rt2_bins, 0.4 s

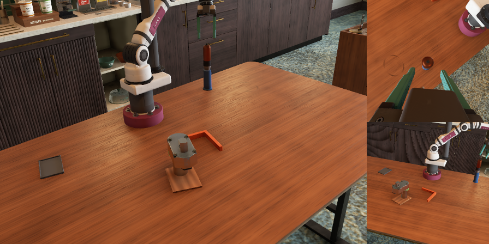R -65 424 257, 30 -28 -91, -67 -74 1, 60. Camera 1208 -676 737, -70 52 -49, 61 79 -5

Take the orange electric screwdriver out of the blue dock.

0 127 129 120 128 127 130 65
